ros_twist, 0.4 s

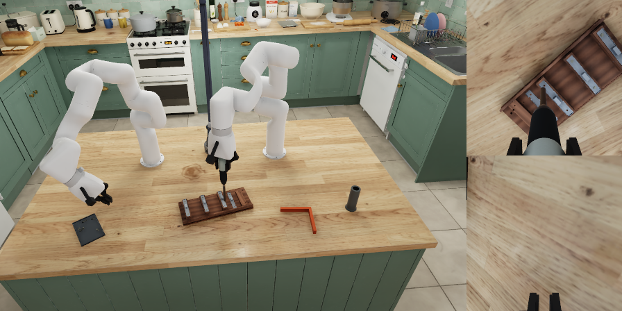R 457 -448 112, -10 53 -84, 34 -78 -53, 8. L 467 45 263, 2 -2 -100, -48 -88 1, 34. Camera 1444 44 1028, -80 4 -60, 7 100 -3

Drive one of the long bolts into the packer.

right_twist: {linear: {x: 0.013, y: -0.105, z: -0.004}, angular: {x: -0.44, y: 0.57, z: -0.91}}
right_gripper: {position: 0.009}
left_twist: {linear: {x: 0.001, y: 0.000, z: -0.013}, angular: {x: 0.00, y: 0.00, z: 0.00}}
left_gripper: {position: 0.000}
